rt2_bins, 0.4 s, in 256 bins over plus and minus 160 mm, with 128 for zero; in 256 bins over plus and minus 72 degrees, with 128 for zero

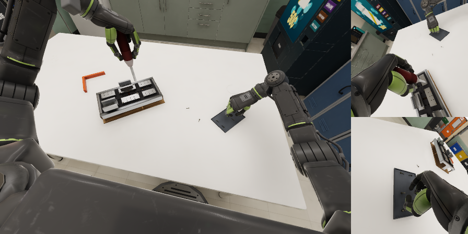R 516 -184 19, -1 4 -100, -36 93 4, 6, tips 17 32 106, 18 62 108, 6 43 74, -10 41 66, -21 39 59. L 477 259 305, 0 2 -100, -64 77 2, 26, tips 15 -22 124, 23 -63 125, 6 -64 125, -10 -43 56, -22 -42 51. Base. Head 12 56. Camera 93 16 558, 55 12 -83, 21 -98 0

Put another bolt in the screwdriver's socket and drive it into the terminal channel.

0 122 127 117 128 128 125 240 128 128 128 128 128 128 128 128 128 128 128 128 128 128 128 128 128 128 128 128 128 225 128 128 128 128 128 128 128 128 128 128 128 128 128 128 128 128 128 128 128 128
